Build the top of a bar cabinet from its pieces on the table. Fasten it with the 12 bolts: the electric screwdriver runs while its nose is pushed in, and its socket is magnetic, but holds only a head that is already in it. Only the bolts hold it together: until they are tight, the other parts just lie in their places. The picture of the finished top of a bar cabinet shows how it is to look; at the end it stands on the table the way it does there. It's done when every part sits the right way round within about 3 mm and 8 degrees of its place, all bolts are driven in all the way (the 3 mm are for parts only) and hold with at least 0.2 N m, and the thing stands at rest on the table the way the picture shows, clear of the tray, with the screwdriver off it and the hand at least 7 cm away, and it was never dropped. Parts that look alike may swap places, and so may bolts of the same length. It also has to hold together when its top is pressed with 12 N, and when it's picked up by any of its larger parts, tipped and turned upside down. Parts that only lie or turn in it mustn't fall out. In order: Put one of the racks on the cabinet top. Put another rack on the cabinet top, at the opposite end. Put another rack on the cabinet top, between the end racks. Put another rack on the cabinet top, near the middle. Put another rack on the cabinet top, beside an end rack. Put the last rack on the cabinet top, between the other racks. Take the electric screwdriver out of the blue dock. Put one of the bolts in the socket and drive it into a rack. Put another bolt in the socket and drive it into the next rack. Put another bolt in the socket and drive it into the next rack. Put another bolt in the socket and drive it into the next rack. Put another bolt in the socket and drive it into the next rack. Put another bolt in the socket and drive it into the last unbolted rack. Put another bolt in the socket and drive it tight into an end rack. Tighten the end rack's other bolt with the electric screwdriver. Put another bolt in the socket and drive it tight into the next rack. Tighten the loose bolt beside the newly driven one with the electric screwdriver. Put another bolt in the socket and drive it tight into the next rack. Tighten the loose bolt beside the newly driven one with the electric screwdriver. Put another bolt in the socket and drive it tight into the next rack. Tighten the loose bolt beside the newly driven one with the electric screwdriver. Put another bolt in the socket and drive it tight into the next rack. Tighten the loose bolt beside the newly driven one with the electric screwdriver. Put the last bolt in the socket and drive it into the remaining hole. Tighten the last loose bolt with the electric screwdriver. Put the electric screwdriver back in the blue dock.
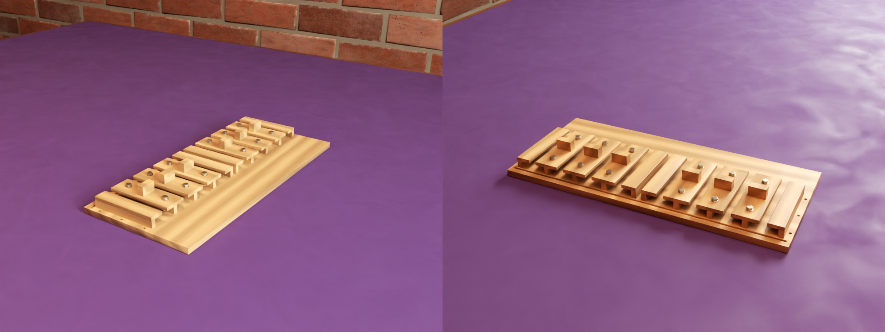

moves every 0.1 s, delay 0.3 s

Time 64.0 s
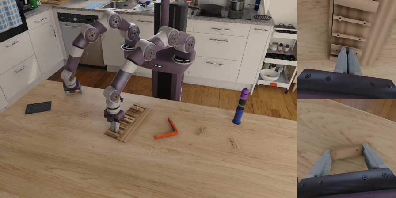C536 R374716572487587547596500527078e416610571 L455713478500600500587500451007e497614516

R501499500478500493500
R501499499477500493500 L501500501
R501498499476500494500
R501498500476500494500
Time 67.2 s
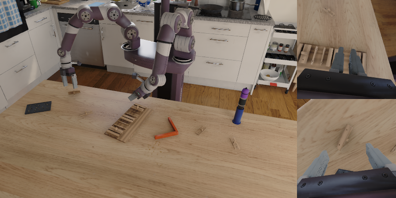C536 R370702570504598481573484433094e408590593 L475686513439571535550501587018e526583520

R498505499508522501460
R499508499504513501467
R500508500502506501500
R501505501
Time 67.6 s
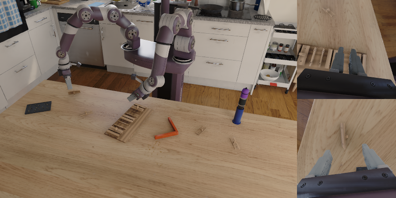C536 R369702570500600497535497406052e409591588 L474686514439571535550501586018e525584520

hold
hold
hold
hold
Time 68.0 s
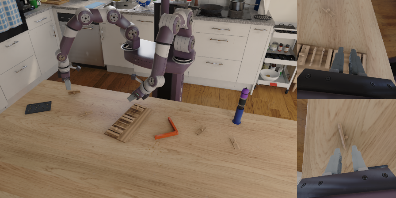C536 R368705570499600500527500404028e408592587 L474686514439571535550501586018e526584520

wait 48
R499501500
R496505501
R494511501500499500500
R493517502
R495521502
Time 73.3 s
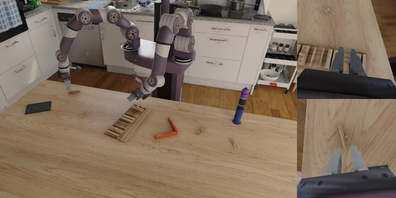C536 R367706570499600500527500404028e408594587 L474686514439571535550501586018e525584520

R498521501
R500516501
R500510501
R500504500
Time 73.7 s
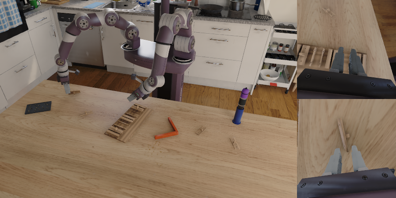C536 R365714570500600500528500404028e404602587 L474686514439571535550501586018e526584520

R501501500
hold
R501499500500500500472
hold
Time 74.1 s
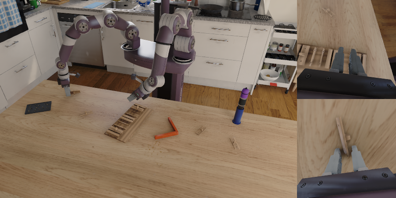C536 R364717570499600500528500404028e404604586 L474686514439571535550501586018e526584520

hold
hold
hold
hold
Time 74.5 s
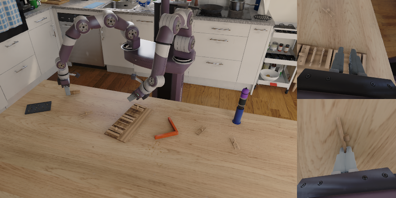C536 R364717570500600500528500404004e404604586 L474686514439571535550501586018e525584520

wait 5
R501495501
R501488501
R504480498499499499500
R511475494499498498500
R521476487498495496500
